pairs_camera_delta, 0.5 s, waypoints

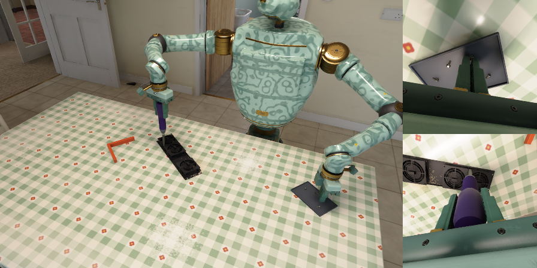R -172 -88 1187, -1 82 58, -80 -36 49, 37. L 460 244 1052, -1 81 58, -7 58 -81, 3. Base. Camera 821, 1 -81 -58

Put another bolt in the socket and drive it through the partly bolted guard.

R: position x=+0 y=+2 z=+1 rotation rx=+0.0 ry=+0.0 rz=+0.1 grip=-10 | L: position x=+0 y=+0 z=+0 rotation rx=-0.1 ry=+0.0 rz=+0.0 grip=+3 | base forward=+0 left=+0 turn_left=+0.0
